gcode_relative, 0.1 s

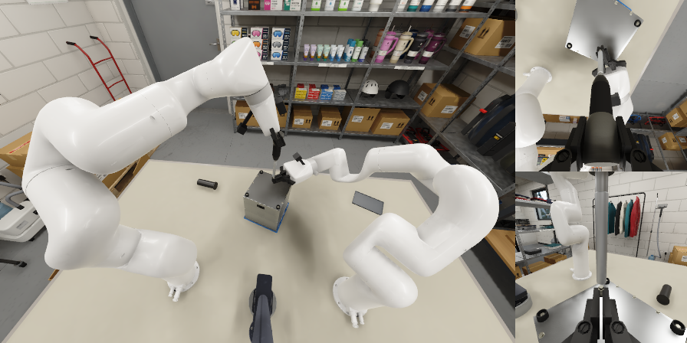R 407 -23 1012, -50 87 -3, 87 50 0, 3. L 398 -6 1230, 6 -42 -91, 99 14 0, 34. Camera -81 9 1568, 68 8 -73, 11 -99 0

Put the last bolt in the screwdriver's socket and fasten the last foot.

T1 G91 G1 X0.0 Y0.0 Z0.0 A0.0 B0.0 C0.0 S3.4
T2 G91 G1 X-0.1 Y0.0 Z-2.3 A0.0 B0.0 C0.0 S19.8
